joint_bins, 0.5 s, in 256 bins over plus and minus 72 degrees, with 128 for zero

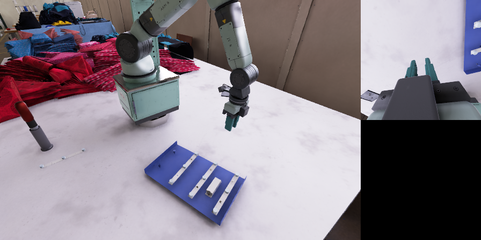R joints -35 48 -9 108 19 30 3, 390 185 98, -9 0 -100, 14 -99 -2, 24. Camera 772 -308 553, -69 44 -58, 56 83 -3

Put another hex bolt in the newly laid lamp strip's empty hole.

107 137 145 110 103 136 61 65
